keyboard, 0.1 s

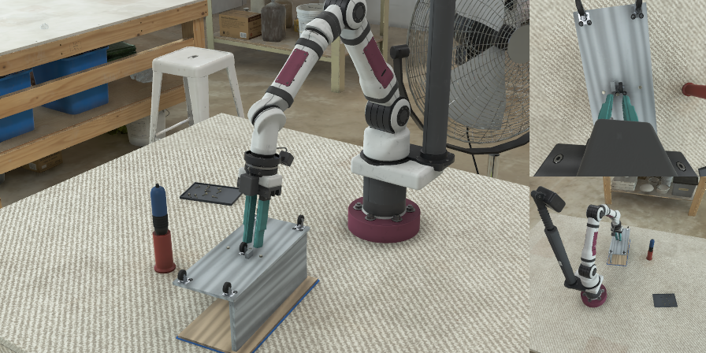R -47 737 1351, -14 98 -14, -74 -1 67, 17. Camera 887, -1 41 91, 100 3 0

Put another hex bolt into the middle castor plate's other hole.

> a1 r9 w8 e2 l1 z5
